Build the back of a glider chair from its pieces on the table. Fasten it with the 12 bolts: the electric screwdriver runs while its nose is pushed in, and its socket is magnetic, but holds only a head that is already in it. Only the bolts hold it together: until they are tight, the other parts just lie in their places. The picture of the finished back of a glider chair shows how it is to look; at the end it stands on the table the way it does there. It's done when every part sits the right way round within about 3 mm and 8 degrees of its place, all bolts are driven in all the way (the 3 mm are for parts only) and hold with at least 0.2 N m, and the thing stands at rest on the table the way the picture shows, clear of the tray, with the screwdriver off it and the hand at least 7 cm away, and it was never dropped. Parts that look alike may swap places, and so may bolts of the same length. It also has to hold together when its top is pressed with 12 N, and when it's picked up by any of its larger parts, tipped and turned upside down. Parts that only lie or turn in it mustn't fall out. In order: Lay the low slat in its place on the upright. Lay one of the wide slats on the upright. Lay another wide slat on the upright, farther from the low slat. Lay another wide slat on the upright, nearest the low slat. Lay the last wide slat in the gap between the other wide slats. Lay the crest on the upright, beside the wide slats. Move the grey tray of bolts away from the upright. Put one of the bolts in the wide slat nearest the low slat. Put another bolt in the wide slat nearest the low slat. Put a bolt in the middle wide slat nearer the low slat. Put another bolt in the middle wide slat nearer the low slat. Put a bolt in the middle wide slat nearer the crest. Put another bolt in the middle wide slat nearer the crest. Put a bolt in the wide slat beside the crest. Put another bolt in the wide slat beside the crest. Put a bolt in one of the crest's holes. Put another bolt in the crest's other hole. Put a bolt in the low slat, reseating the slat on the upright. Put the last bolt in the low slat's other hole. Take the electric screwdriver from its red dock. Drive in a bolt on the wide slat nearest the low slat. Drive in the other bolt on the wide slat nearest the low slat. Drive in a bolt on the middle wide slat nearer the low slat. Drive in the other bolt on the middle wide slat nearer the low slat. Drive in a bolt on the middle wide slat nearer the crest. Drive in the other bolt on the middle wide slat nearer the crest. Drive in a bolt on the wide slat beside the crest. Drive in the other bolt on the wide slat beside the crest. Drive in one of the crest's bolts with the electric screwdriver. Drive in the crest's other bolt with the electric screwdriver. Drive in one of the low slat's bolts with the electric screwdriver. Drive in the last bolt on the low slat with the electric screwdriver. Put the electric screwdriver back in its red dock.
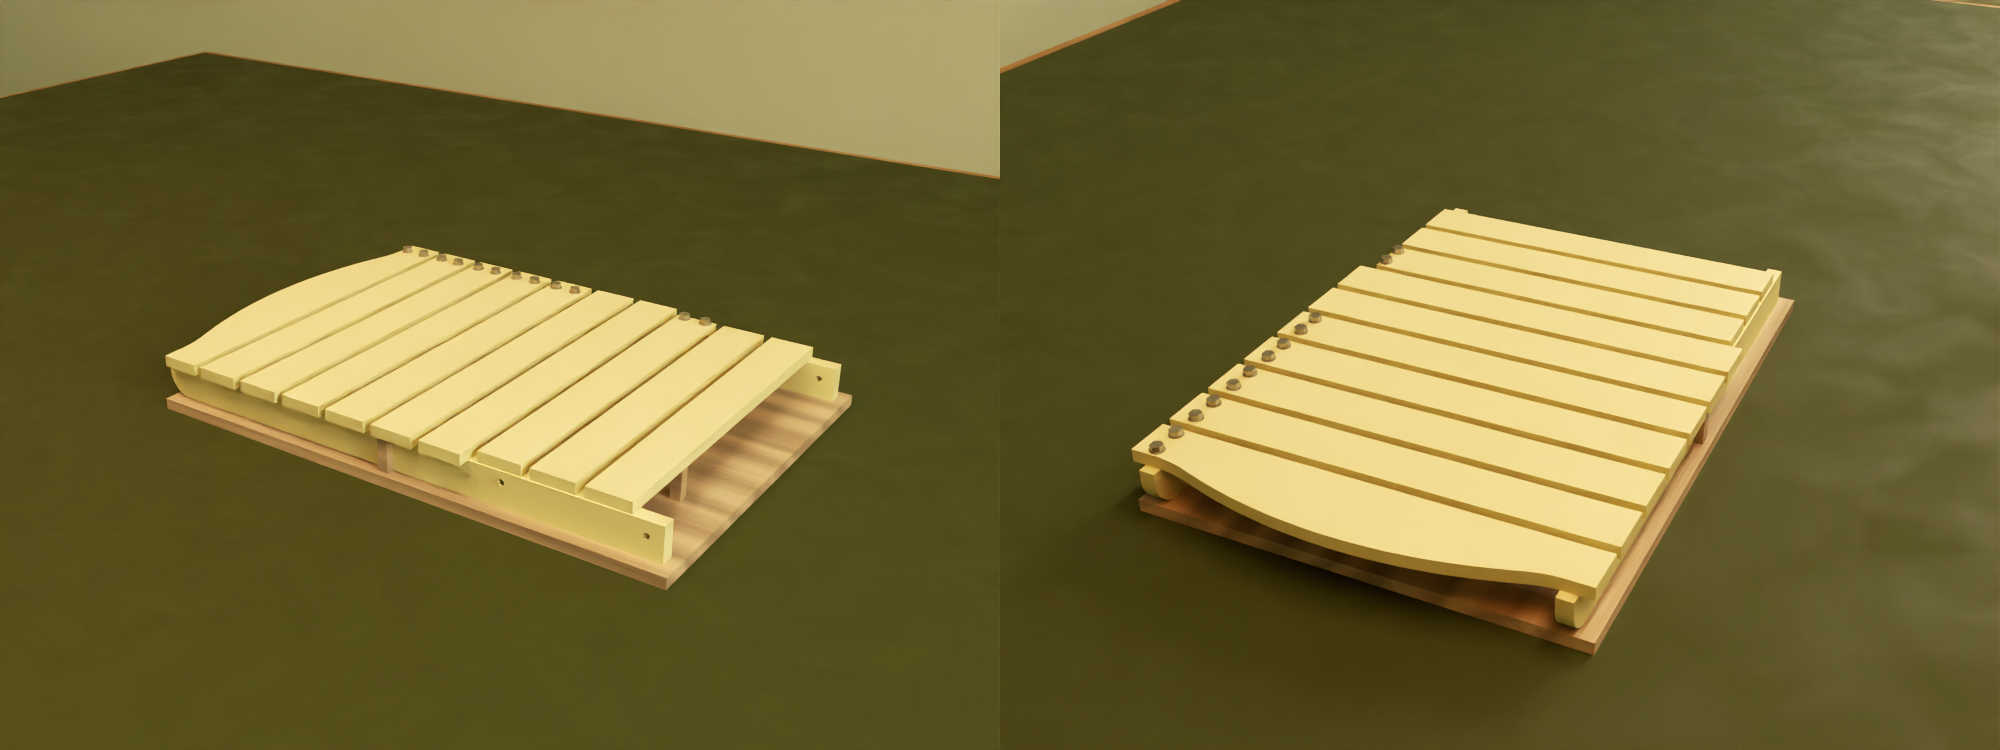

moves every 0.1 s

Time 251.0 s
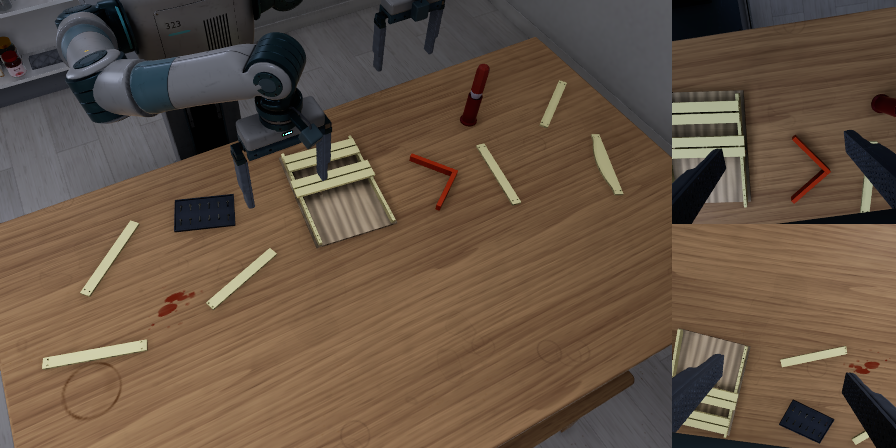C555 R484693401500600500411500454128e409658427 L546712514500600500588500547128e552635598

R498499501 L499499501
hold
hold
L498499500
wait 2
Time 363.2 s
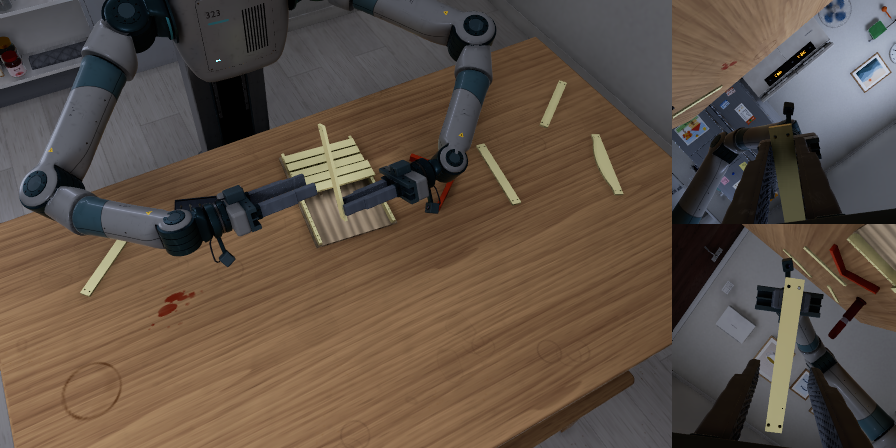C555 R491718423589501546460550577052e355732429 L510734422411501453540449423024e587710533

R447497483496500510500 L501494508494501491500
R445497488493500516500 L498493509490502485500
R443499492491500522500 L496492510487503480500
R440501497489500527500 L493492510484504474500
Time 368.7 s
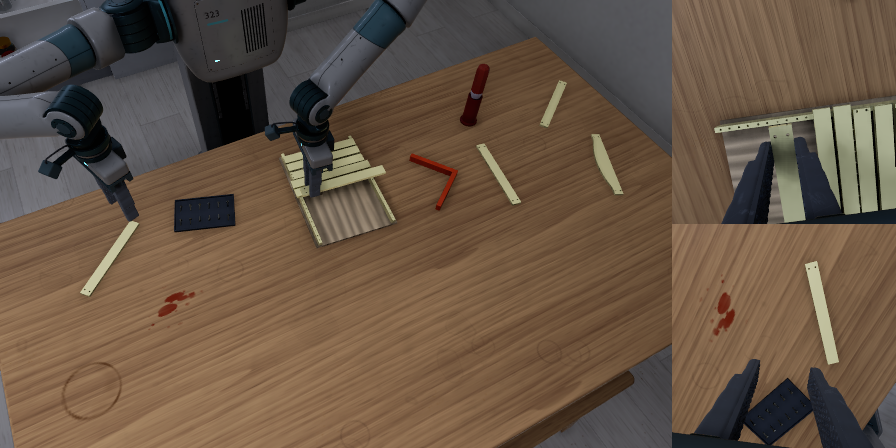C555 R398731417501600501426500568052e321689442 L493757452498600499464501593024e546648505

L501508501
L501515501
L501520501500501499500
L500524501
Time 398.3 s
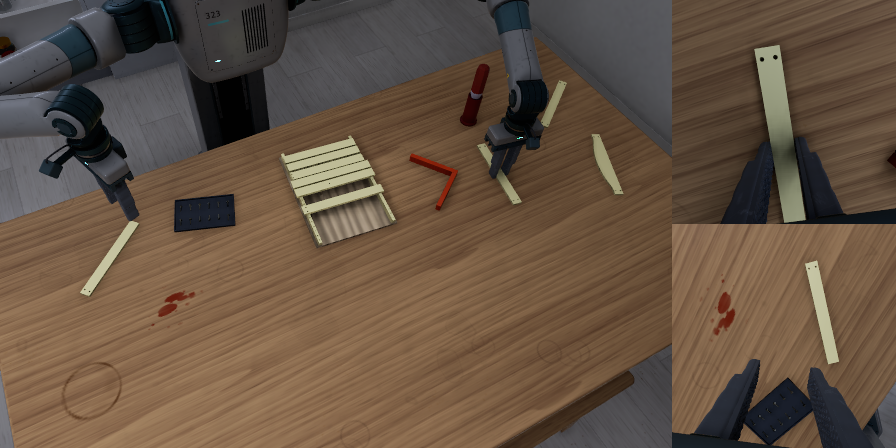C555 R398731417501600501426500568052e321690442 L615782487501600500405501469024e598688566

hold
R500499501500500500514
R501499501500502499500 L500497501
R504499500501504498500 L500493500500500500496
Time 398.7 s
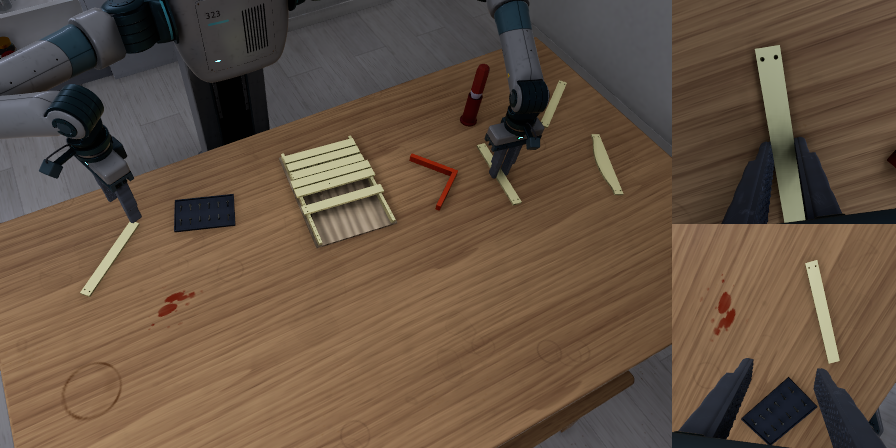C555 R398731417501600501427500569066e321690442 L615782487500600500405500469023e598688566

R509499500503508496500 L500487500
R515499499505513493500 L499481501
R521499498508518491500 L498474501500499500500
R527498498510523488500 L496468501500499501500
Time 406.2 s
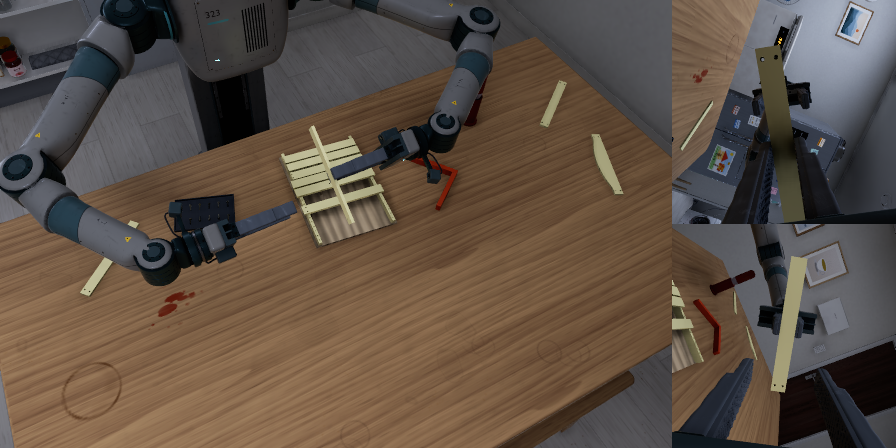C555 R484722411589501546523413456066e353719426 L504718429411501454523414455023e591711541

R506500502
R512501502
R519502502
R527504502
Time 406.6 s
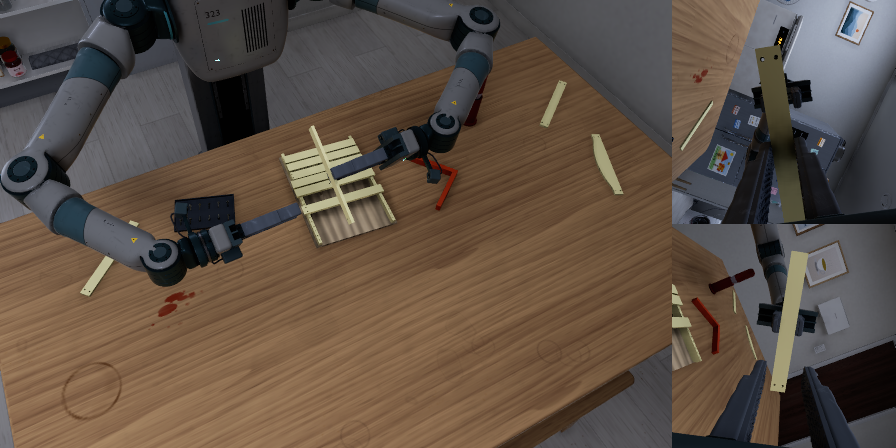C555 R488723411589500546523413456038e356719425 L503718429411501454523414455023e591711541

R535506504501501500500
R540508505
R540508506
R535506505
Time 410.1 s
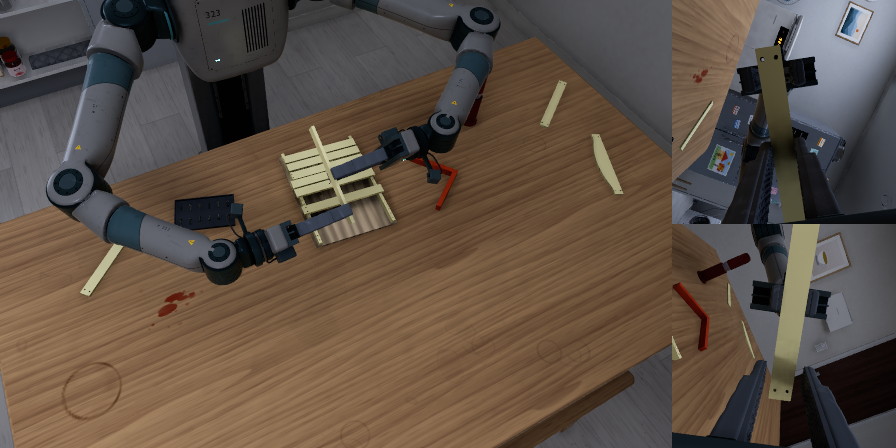C555 R512728415589500546523414455038e376724422 L504718430411501454523414455023e591711541

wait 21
R499499500
hold
hold
R499498501
hold
hold
R499499501
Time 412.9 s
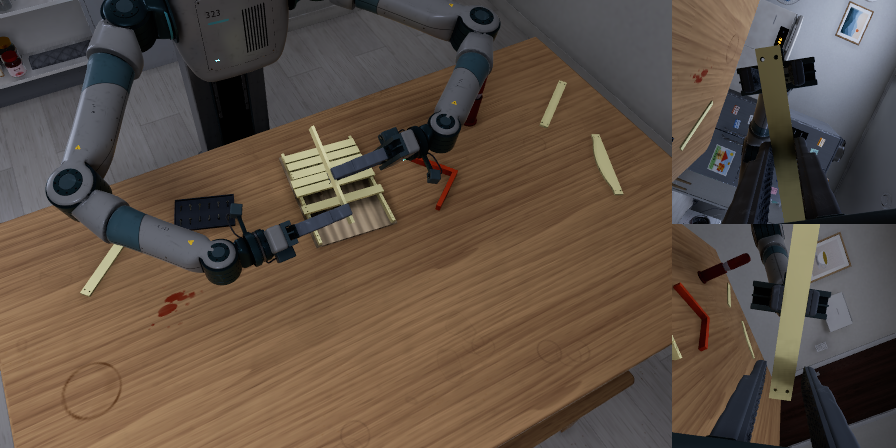C555 R512728415589500546523414455038e376724422 L504718430411501454523414455023e591711541

hold
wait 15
R499499501500500499496
hold
R500499501500500500496
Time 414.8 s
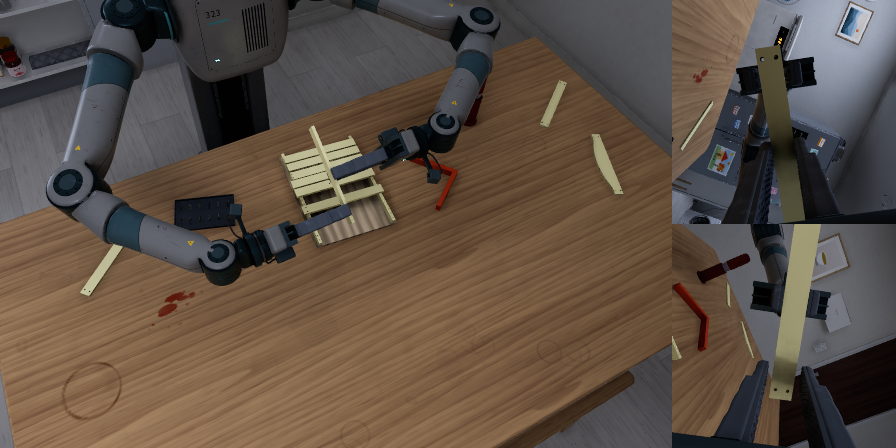C555 R512728415589499546523414455030e376724422 L504718430411501454523414455023e591711541

R500499501
R500499501500500500496
R499499501
R499499501500500500496
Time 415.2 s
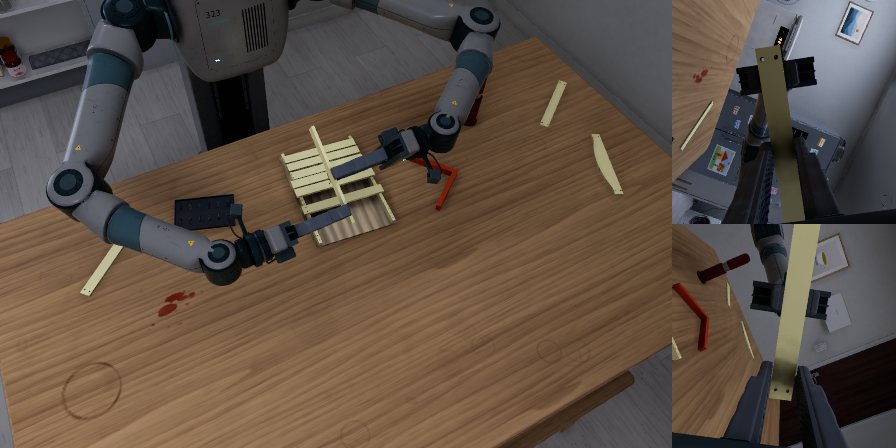C555 R512728415589499546523414455024e376724422 L504718430411501454523414455023e591711541

hold
R499499501499500500496
hold
hold
R499499501500500500500
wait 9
L499499501500500500529
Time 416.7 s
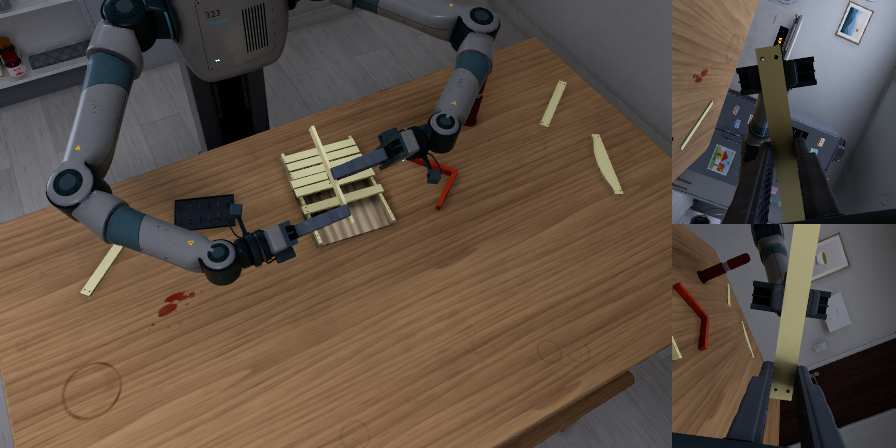C555 R512728415589500546523414455023e376724422 L503718430411500454523414455023e591711541

hold
hold
hold
hold
hold
hold
hold
L500499501
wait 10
L502499502
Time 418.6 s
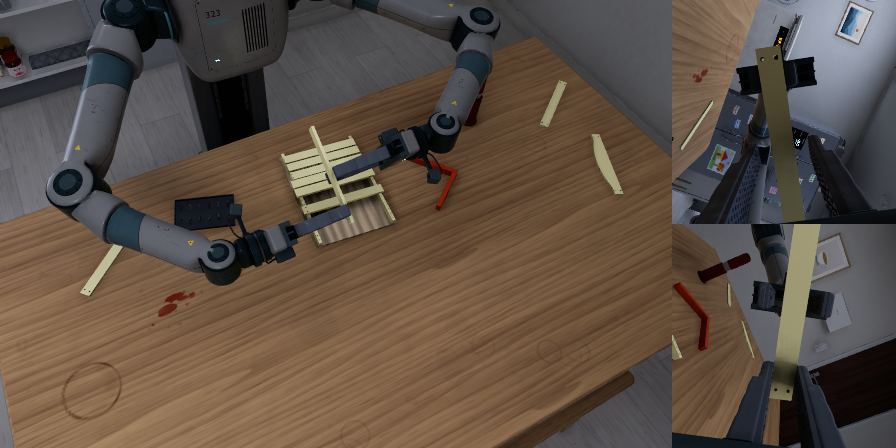C555 R512728415589500546523414455023e376724422 L504718430411500454523414455052e591711541

L506499505
R498499500 L514499508
R496498499 L521499513
R495498498 L530499517
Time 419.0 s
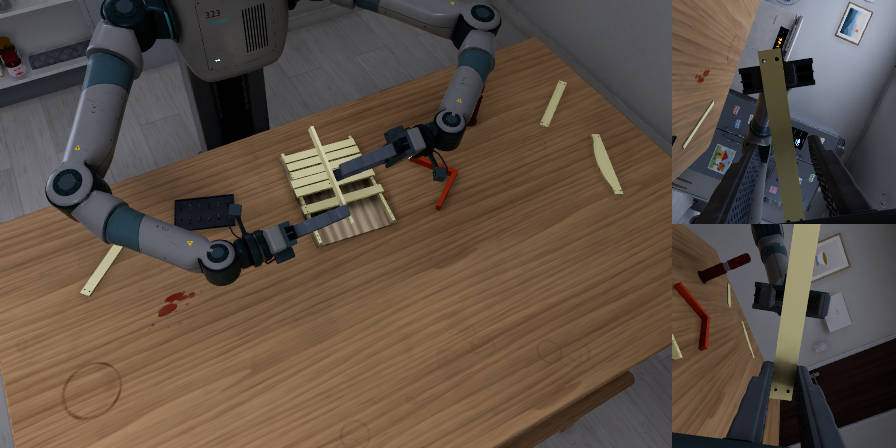C555 R511728415589500546523414455023e376724422 L508718432411500454523414455052e592711545

R494498499500500501500 L539498523
R493497501501500504500 L545496527502500499520
R493495504501501509500 L548495531505500498500
R494494507502501515500 L549493534509500497500
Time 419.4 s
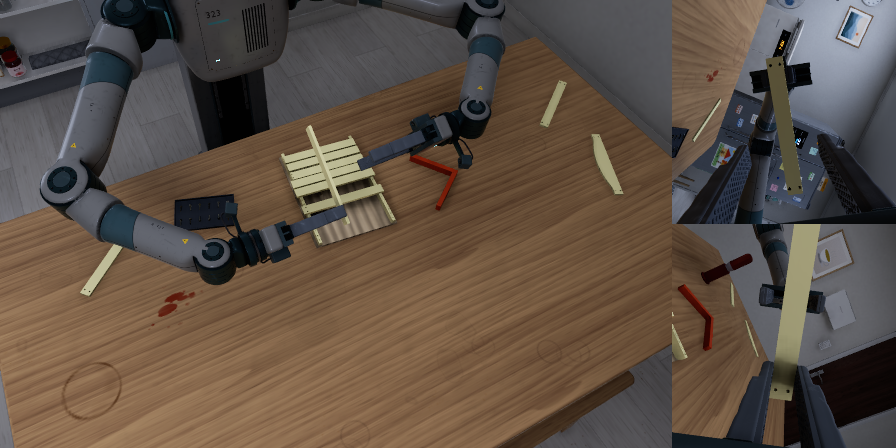C555 R509727414589503546527415454023e373721422 L523717441412502453523415453072e596709556

R496495511503502522500 L550493536512499496500
R496496514503503528500 L550492538516499495500
R495498516504505533500e503420496 L549491540519498494500
R494501517504507536500 L548492541521498494500
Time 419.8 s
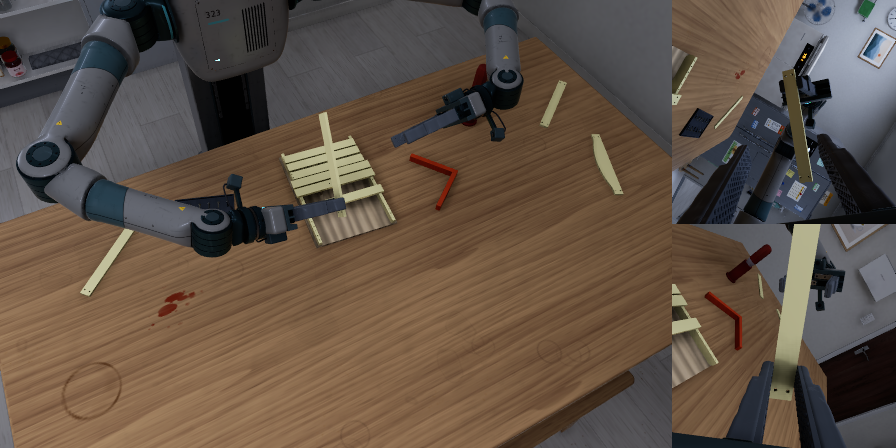C555 R508726419586529543549429449023e371700420 L542715454413516453519424438072e599699571

R493505517503509537500 L548494542522497493500
R493510518502511537500 L549498543522496493500
R492512517501513536500e537414520 L550499544522495493500
R492513517500515536500 L549501544522494493500e498488524
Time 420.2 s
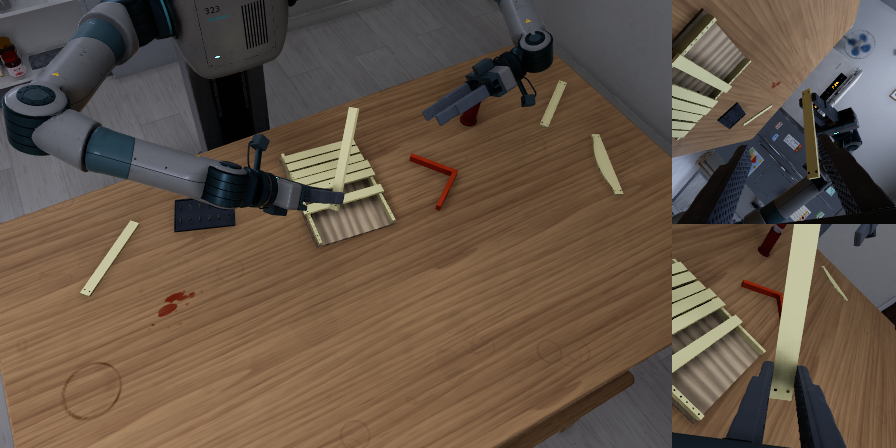C555 R507729425570562535567458439023e379668423 L560713469417535455518441421072e599690583

R490515517499516536500 L549503543522493492500
R489516516498518535500e557434535 L549503542521493492500
R488520515496519534500e558451532 L549506542521492492500
R488523515495520532500e557468528 L549509542521491492500
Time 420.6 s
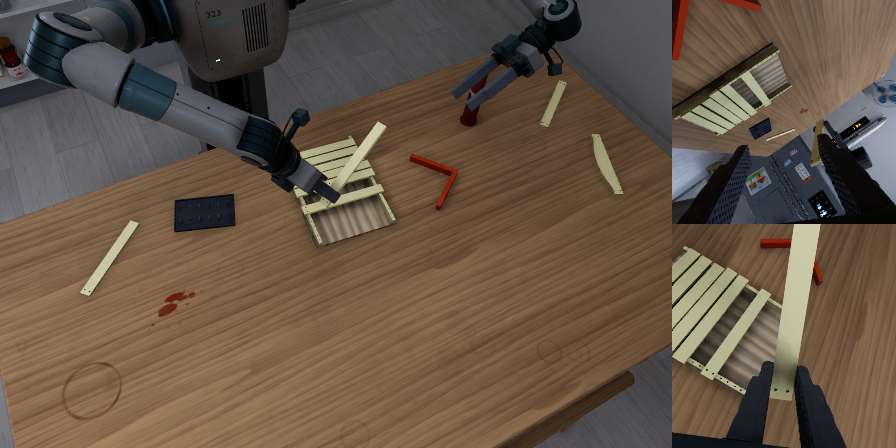C555 R503735431543588521564486425023e397644435 L578715484425553460522462410072e598687591

R489526515493521531500e559480525 L549510542521491491500
R490529515492520528500e560489524 L550511542520490491500
R491531514491518525500 L550511542519489491500
R492532512492515520500 L550512543519489490500
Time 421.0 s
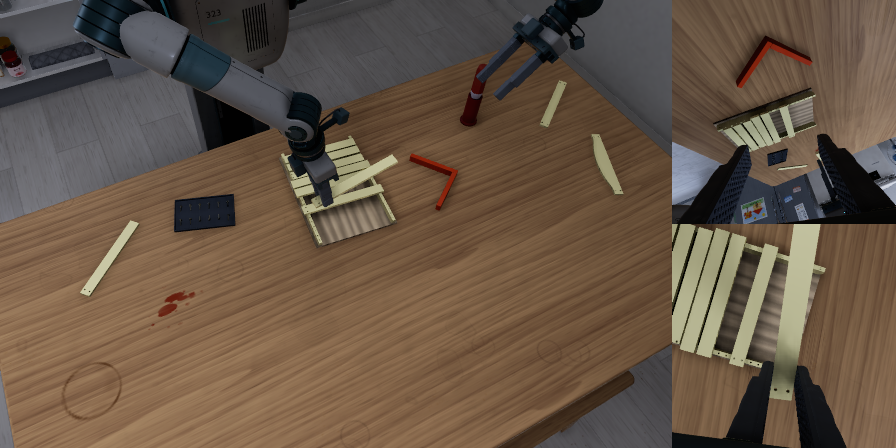C555 R500746436513599506547499412023e417637444 L596719499436569465531482407072e598685596

R494529509494511515500 L549512543518488490500
R495524505496508509500 L549513542518488490500
R496519503498504505500 L548514542517487490500
R498512501 L548516541516487489500e499495503
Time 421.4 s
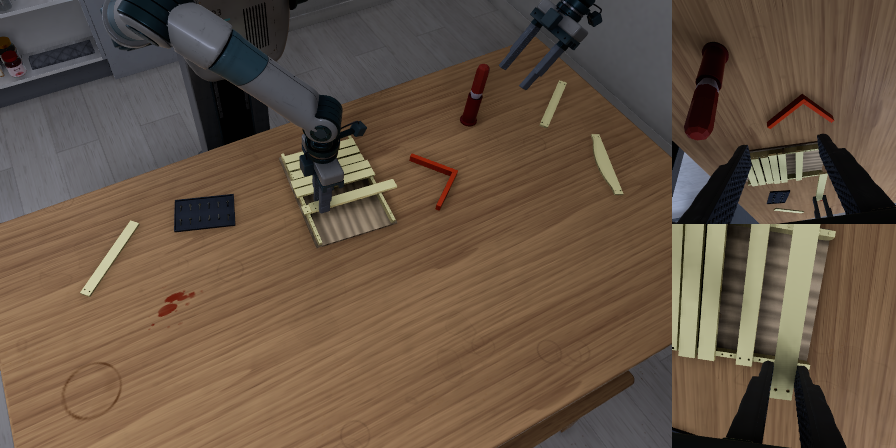C555 R499755438498600499536500407023e431638451 L615724515449582473544498410072e597684599

R499506501 L549517542516486489500
L550517542515486488500
L549518542514486488500
L549520542513485488500
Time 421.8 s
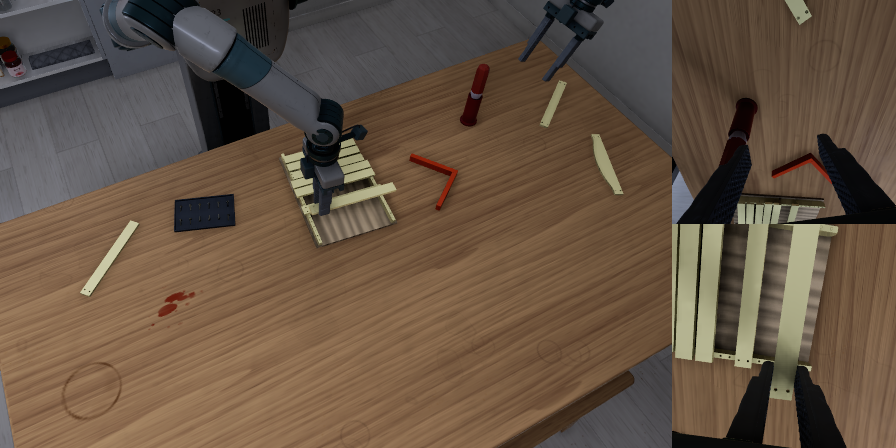C555 R499757438498600499536500407023e432639450 L633731530464591481560507420072e597684602

L550521541513485488500
L550523541512485487500
L549524541511485487500
L548525541510486487500e500502500
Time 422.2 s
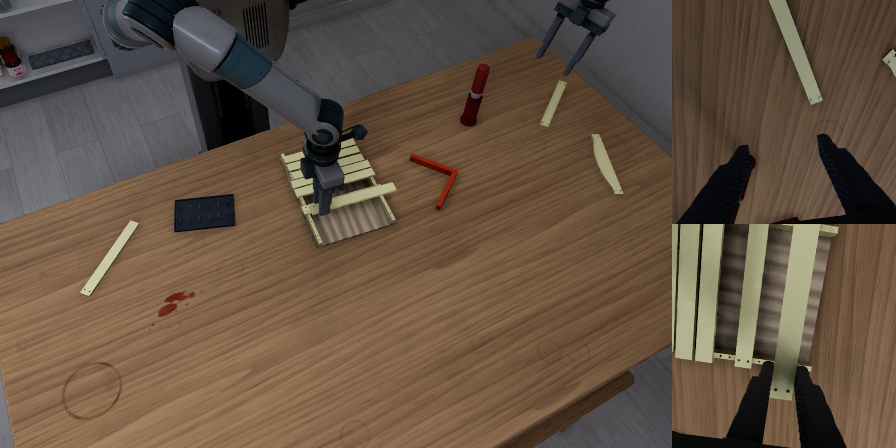C555 R499757438498600499536500407023e432639450 L651740545480597489575508435072e597686603

L546525540509486487500
L541524535508488488500
L534522529507489490500
L526518521505492492500
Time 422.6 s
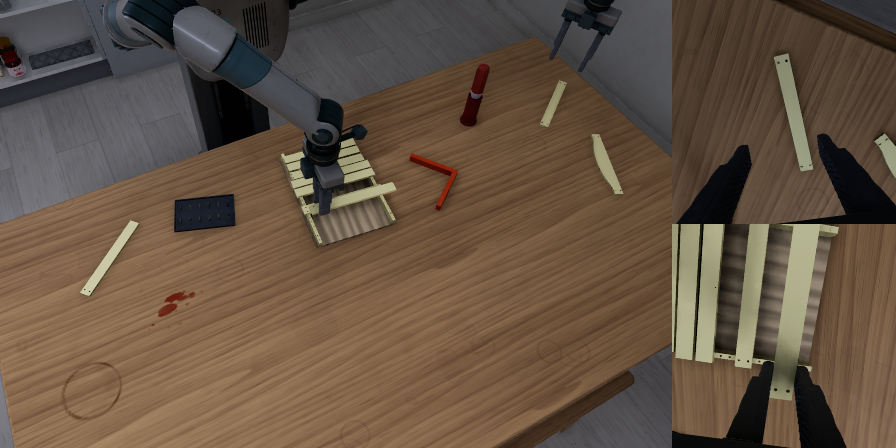C555 R499757438498600499536500407023e432639450 L666749558494600497586504448072e597687603

L519513515504494494500
L511508510502497495500
L505503505
hold
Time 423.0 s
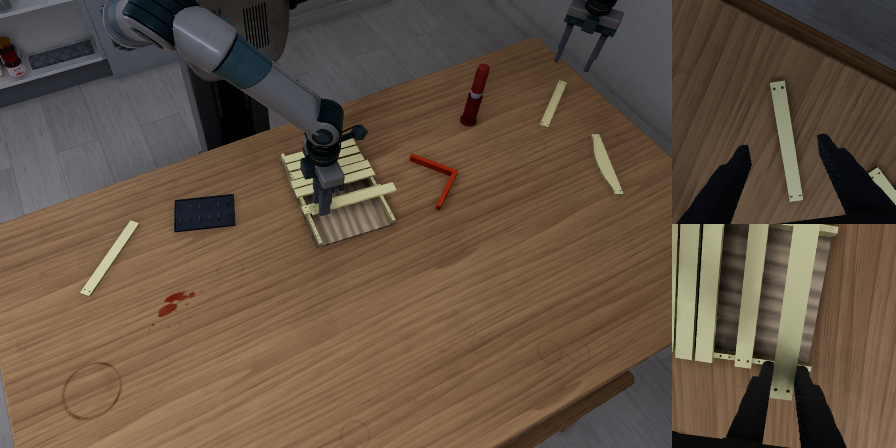C555 R499757438498600499536500407023e432639450 L672753562500600500588501453072e597688603

hold
hold
hold
hold
hold
L498498501
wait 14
R498501500
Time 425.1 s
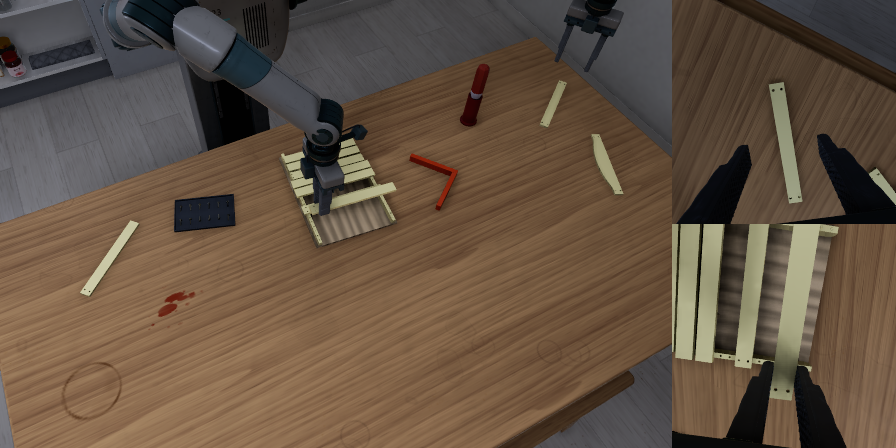C555 R499757438498600499536500407023e432639450 L672753562500600500588500453072e597688603

R498505500
R498512500500500499500
R498518500
R498523500500501498500
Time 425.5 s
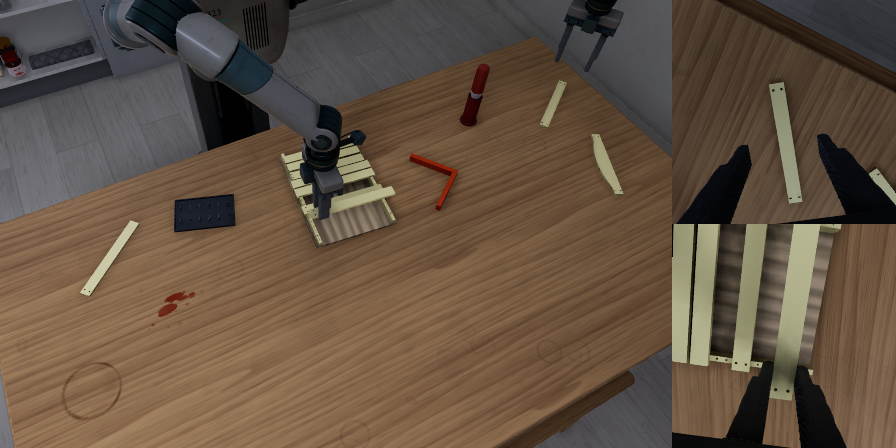C555 R498762438498600499536500407023e433640449 L672753562500600500588500453072e597688603

R498525500
R498524500
R499521500500500499500
R498517500
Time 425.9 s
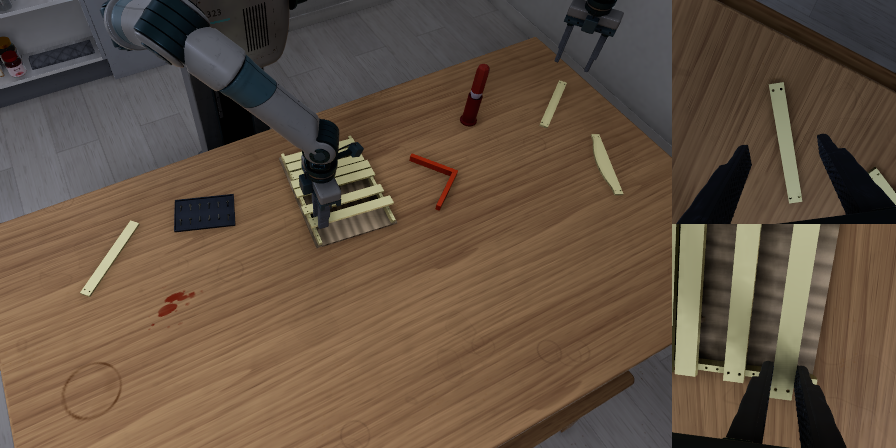C555 R498771438499600499536500407023e436645448 L672753562500600500588500453072e597688603

R499513500
R499508500
R499505501
R499503501
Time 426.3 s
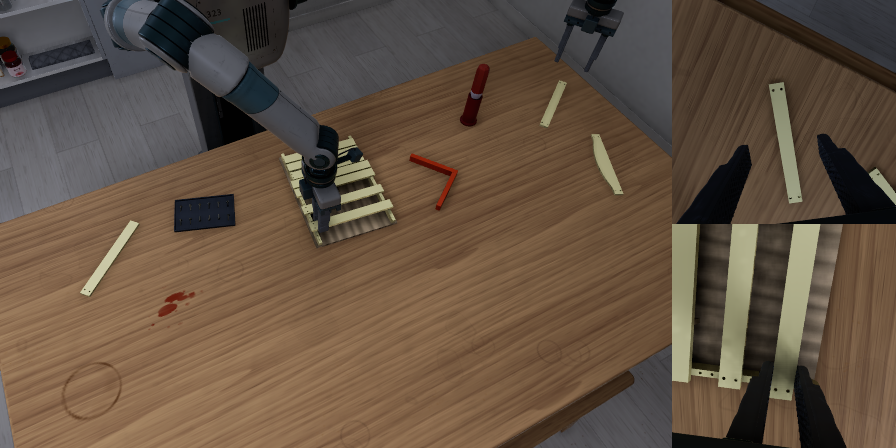C555 R498774438500600499536500407023e437647447 L672753562500600500588500453072e597688604

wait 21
R499499500500500500509
hold
R499500501
R499502501
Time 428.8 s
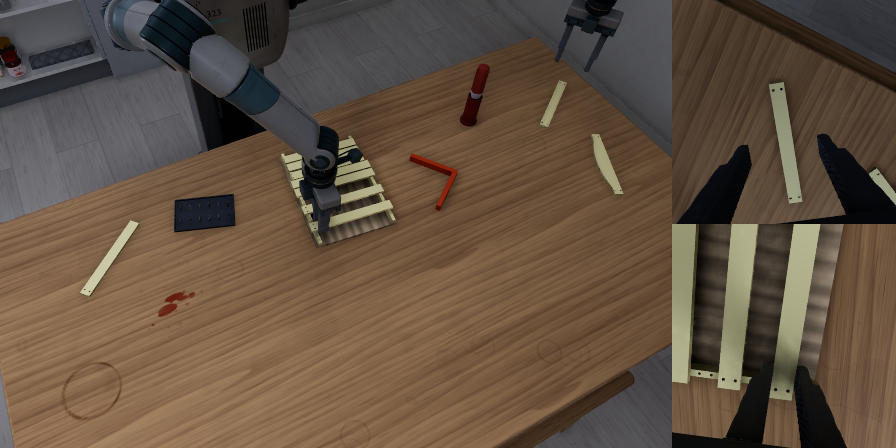C555 R498775438499600499536500407024e437648447 L672753562500600500588500453072e597688604

hold
R499502500
hold
hold
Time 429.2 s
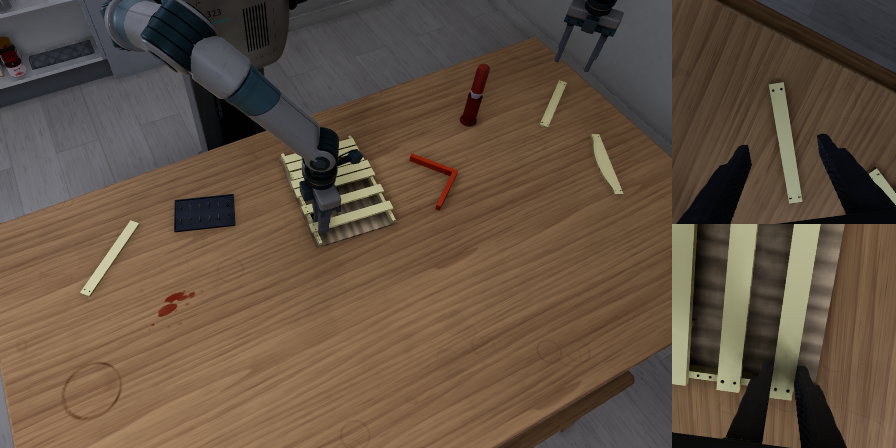C555 R498776438500600499536500407024e438648447 L672753562500600500588500453072e597688604

hold
R499499501
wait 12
R499499500500500500514
R499499500500500500506
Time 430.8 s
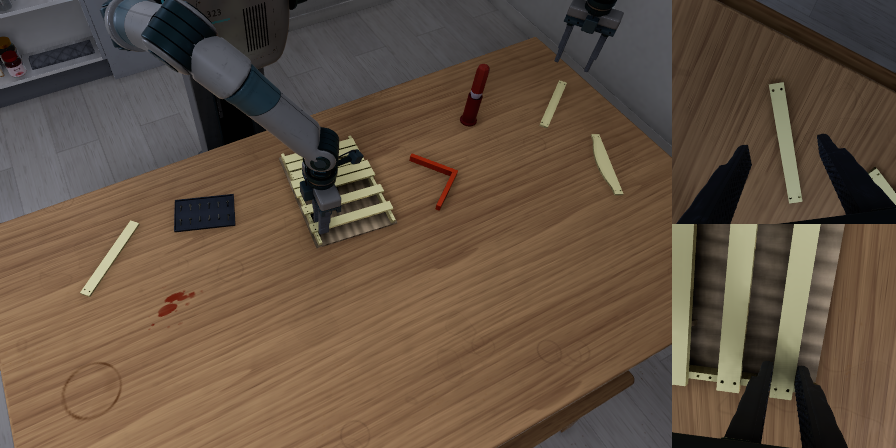C555 R498776438499600499536500407038e438648447 L672753562500600500588500453072e597688604

hold
hold
hold
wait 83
L498499500500500500468
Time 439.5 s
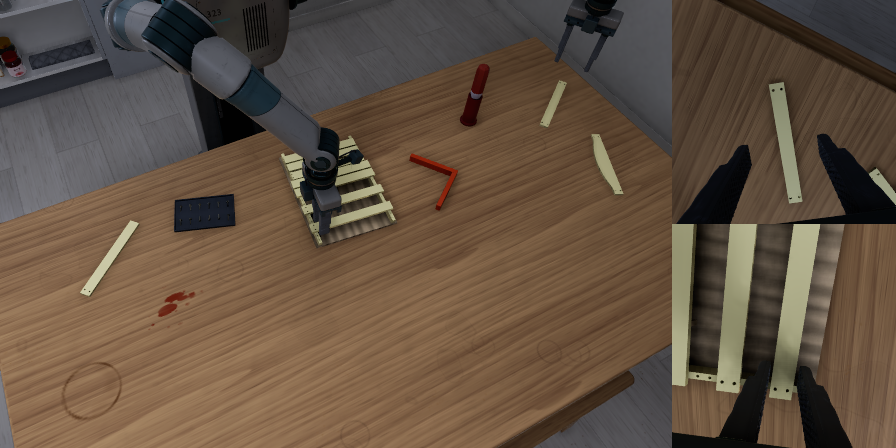C555 R499776438499600499536500407030e438648447 L672753562500600500588500453070e597688604

R498497501 L497503499
R498494501 L496508498
R498487500 L495515495
R499481500500500500536 L495523493500499500500
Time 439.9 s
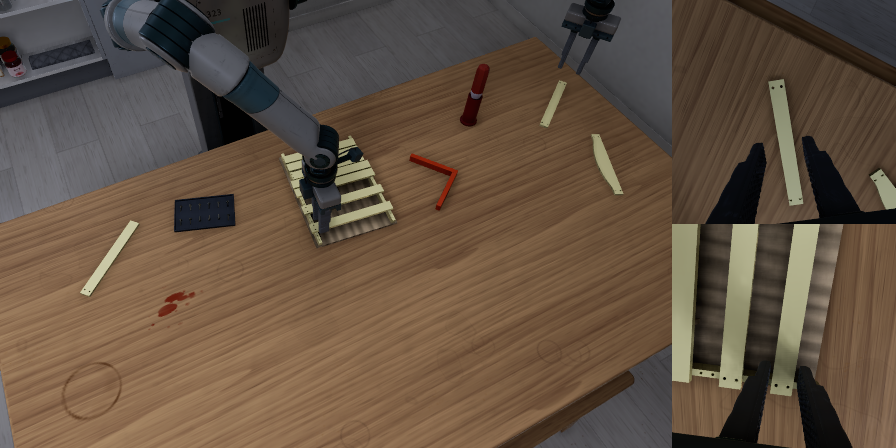C555 R498773438499600499535500407030e437647447 L671757561500600500588500453040e597689604

R499473499 L493531490
R499467500 L491538488
R499461500e485485502 L491540488
R497458501 L492538490
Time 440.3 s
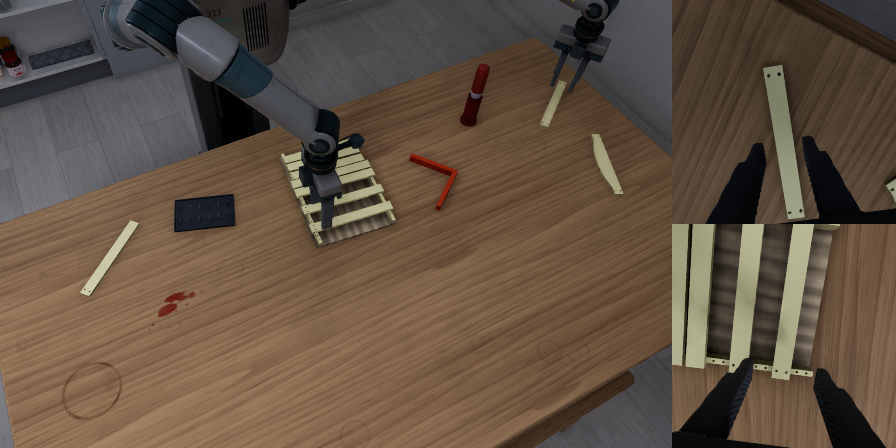C555 R498761438499600499535499407066e433641449 L669771557500600501589501454040e597693603

R498461500 L494532491
R498467501 L495525493
R499476501 L496518496
R499483501 L497512498e501501492
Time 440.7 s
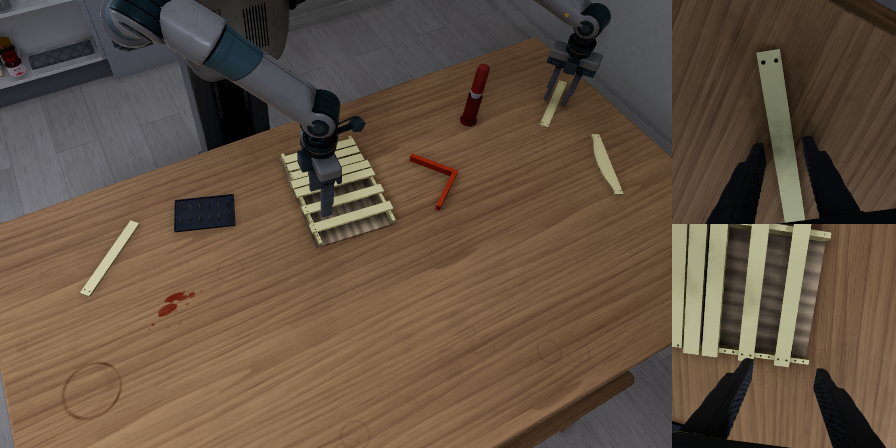C555 R498750438499600499536500407066e428636450 L667781554500600501589501454040e598696601

R499490500 L499507499
L499503500
L499501501
hold
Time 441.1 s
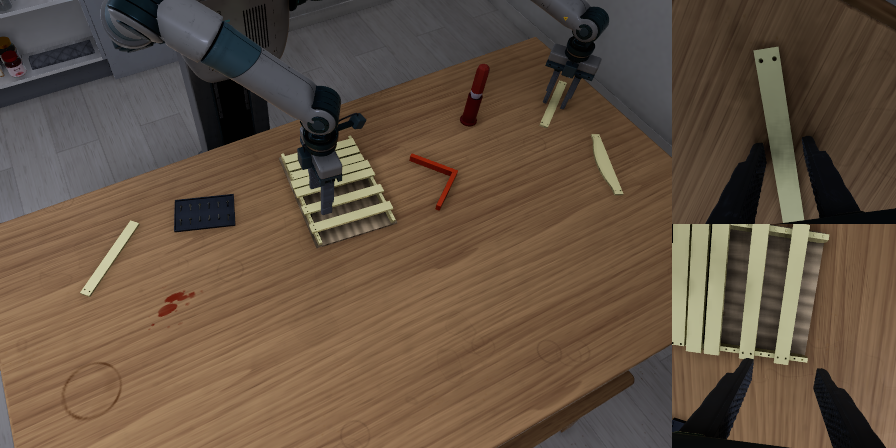C555 R498749438499600499535500407066e427635451 L668783554500600501589500454040e598695600

L498499501
hold
hold
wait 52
L498498500500500500496
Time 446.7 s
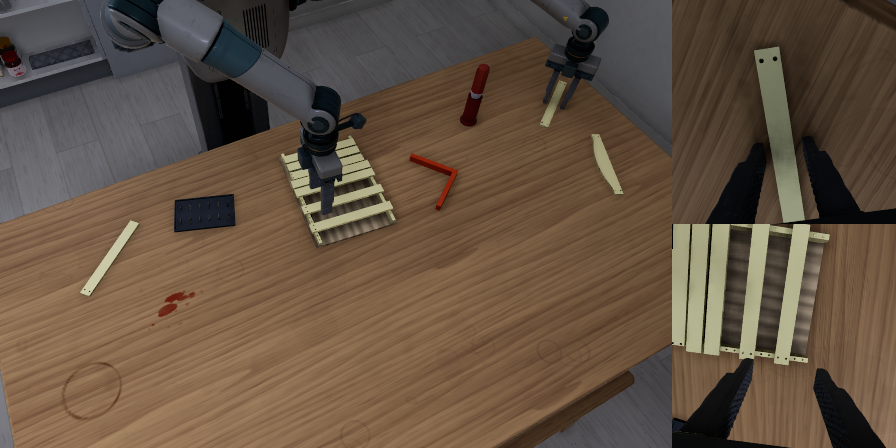C555 R498749438499600499535500407066e427635451 L667783554500600501589500454040e598696600

hold
L498498500500500500496
hold
L499498501500500500496
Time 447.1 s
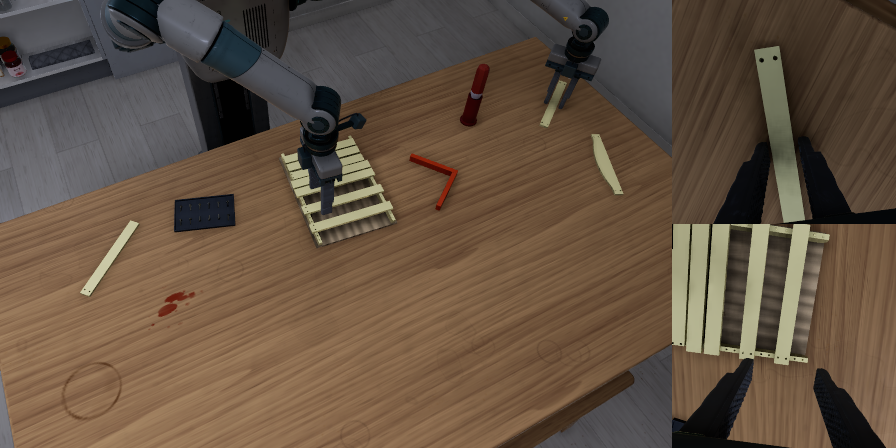C555 R498749438499600499535500407066e427635451 L667783554500600501589501454028e598695600

hold
L499498501500500500496
hold
L498498500500500500496
hold
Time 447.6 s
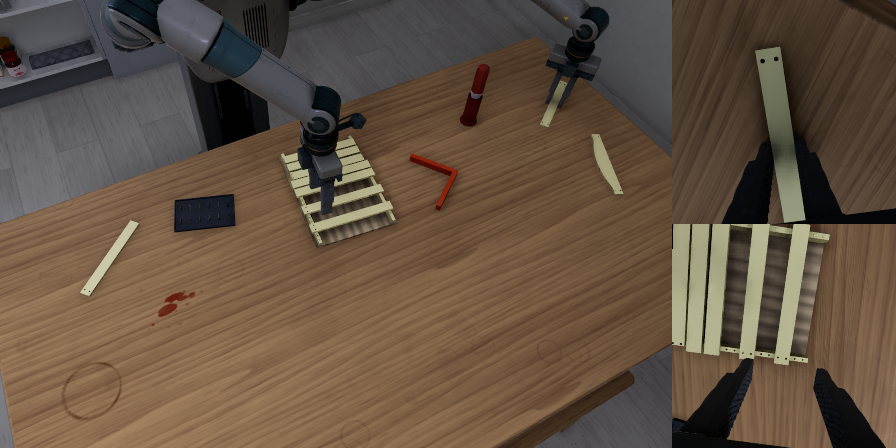C555 R498749438499600499535500407066e427635451 L667783554499600501589501454023e598695600

L498498500500500499496
hold
R498499501501500499500 L499497501
R497497500502502497500 L499494501
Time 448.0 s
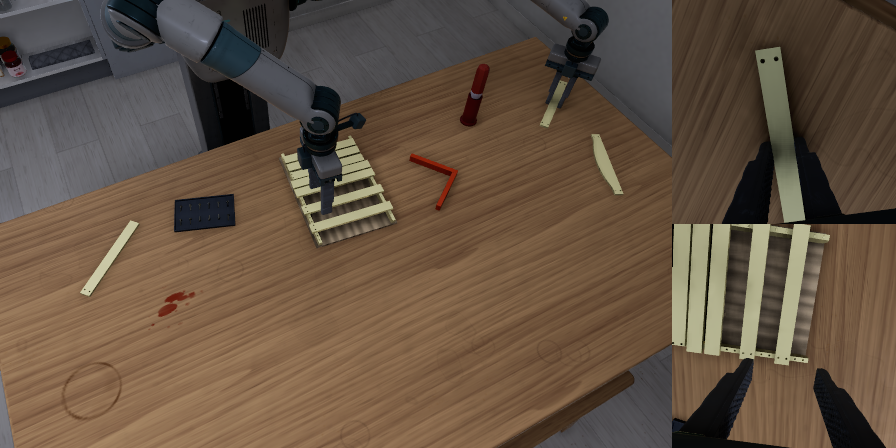C555 R498749438500600500535500406066e427635451 L667782554500600501589500454023e598695600

R495496498504504493500 L499489501
R492493496506507489500 L498483501
R489491494510510485500 L497476500
R486489493514514481500 L496468500500500501500
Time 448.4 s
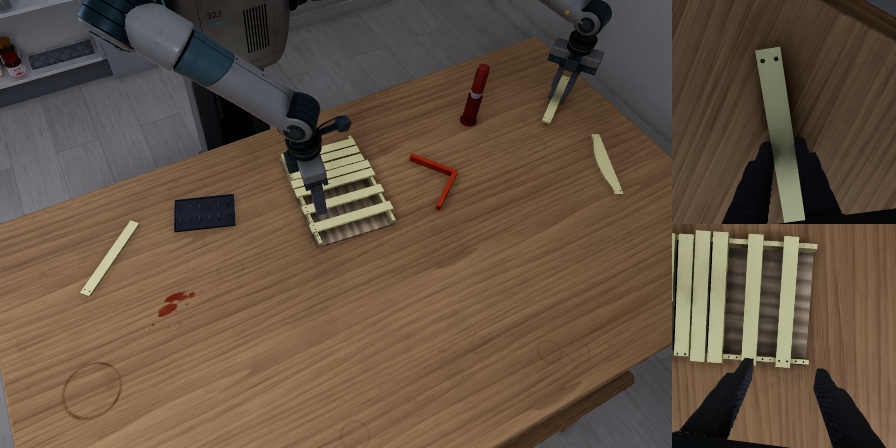C555 R496746436514599508527504404066e416635446 L667776554500600500589500454023e598694601

R484487491517516478500 L494461498499499501500
R483485490520517476500 L490455496499499502500
R483483490522517475500 L486451492499499503500
R482481490524517475500 L482449488499499504500
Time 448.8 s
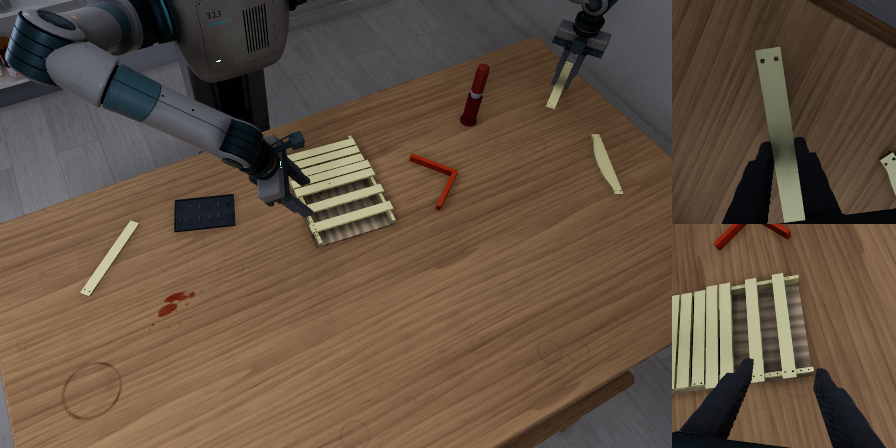C555 R490741433545586525510523403066e387645434 L664761552497600499589502455023e597691604

R482481490525516476500 L478447484498498505500
R480480489527514477500 L475446481497498506500
R479479489528512478500 L471445479496498508500e500480490
R478478489529511478500 L467446477496498509500
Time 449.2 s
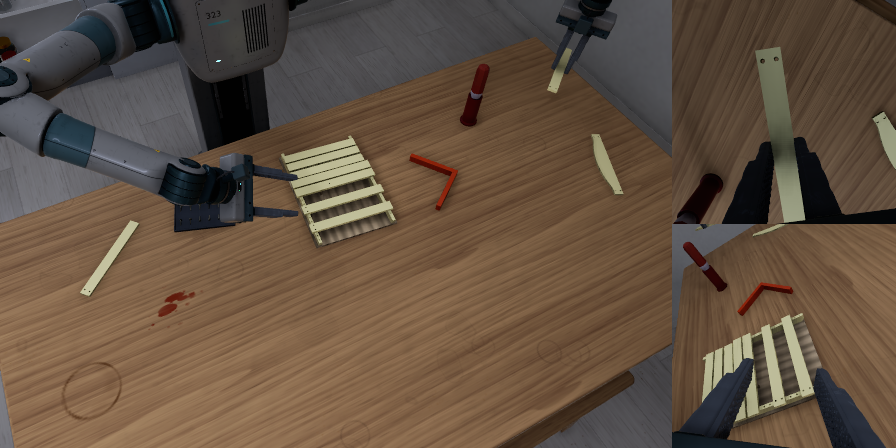C555 R483734429571559539504552415066e360667427 L655742545490599495590507457023e596686603

R478477488530510478500 L464448475496498509500
R479478488531508479500 L463450473496497509500
R481478488530506480500 L461452470496497510500
R487480491527504482500 L459455468496497511500
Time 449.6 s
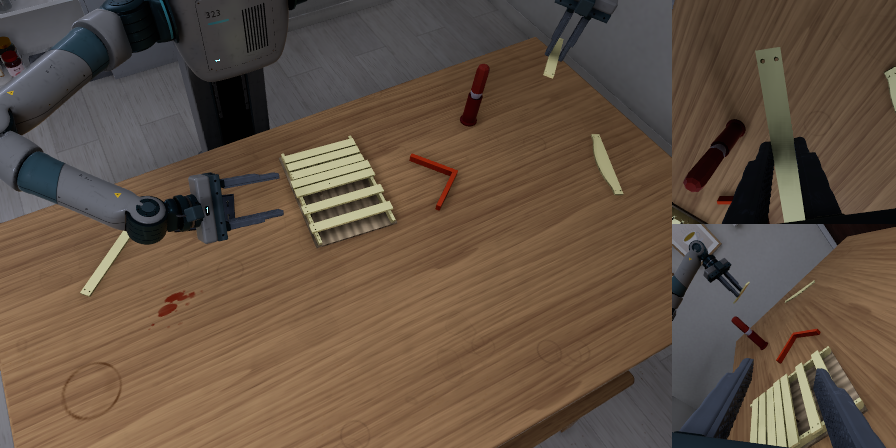C555 R476727425586523546512578438066e344689428 L642724535479597489590515460023e596680600

R493483495522503485500 L456458466496497512500
R500487499517502488500 L456459466495497512500
R504490503512501492500 L456461466495497512500
R507494505507500495500 L454463467495497512500e499486487
